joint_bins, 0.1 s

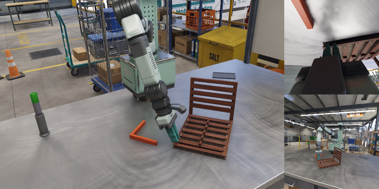R joints 37 60 20 108 21 5 93, 476 -143 32, 28 22 -93, -62 79 0, 11. Camera 1164 -625 656, -80 40 -44, 47 88 -6

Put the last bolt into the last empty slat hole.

128 125 128 129 129 130 129 30
